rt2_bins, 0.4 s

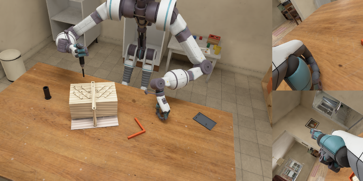R 533 -164 442, -28 95 10, 96 28 5, 0, tips 85 117 99, 32 46 77, 7 44 71. L 528 337 11, 11 -3 -99, -56 -83 -4, 0, tips 24 -49 132, 28 -65 135, 8 -54 84. Base. Camera 1587 381 1150, -74 -17 -65, -29 95 8

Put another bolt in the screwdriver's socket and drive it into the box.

0 128 128 128 128 128 128 255 128 128 128 128 128 128 128 128 128 128 128 131 128 128 128 254 128 128 128 128 128 128 128 128 127 128 128 128
